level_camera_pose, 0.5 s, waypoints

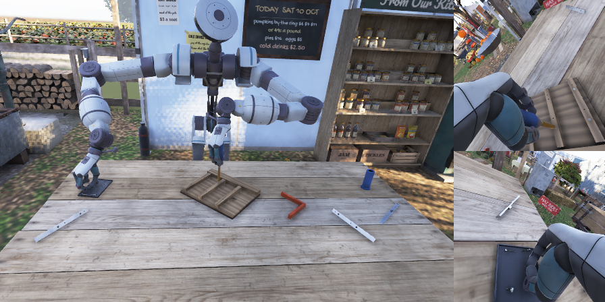R -623 745 1072, 2 100 -6, -54 -4 -84, 0, tips 24 49 133, 28 65 135, 9 55 82. L -5 582 1125, 19 98 3, 33 -9 94, 22, tips 21 -30 153, 33 -74 154, 9 -71 154. Base. Camera 750, 2 43 90, 100 -5 0
R344686518502600494446496416000t500500500i500500500m500500500 L499646531519598503533491594022t500500500i500500500m500500500 B500500500

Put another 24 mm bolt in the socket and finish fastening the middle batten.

R345681518503600493446496416000t501502500i501498498 L498640531519598503534491593007t502472492i497517493m500507497
